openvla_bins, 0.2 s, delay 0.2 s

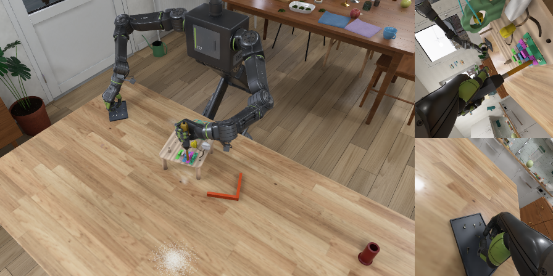R -489 -153 1726, 2 70 71, -60 58 -55, 0, tips 18 36 106, 18 58 108, 7 43 74, -10 40 66, -21 39 59. L -131 15 1240, -87 49 -5, 38 60 -71, 0, tips 65 -96 79, 21 -33 77, 5 -29 62, -11 -28 57, -27 -37 67. Base. Camera 1890, -2 -70 -71

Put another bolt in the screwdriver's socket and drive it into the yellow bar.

128 128 128 128 128 128 2 128 128 128 128 128 128 128 128 128 128 128 128 128 128 128 127 129 127 128 128 128 0 128 128 128 128 128 128 128 128 128 128 128 128 128 128 128 128 128 128
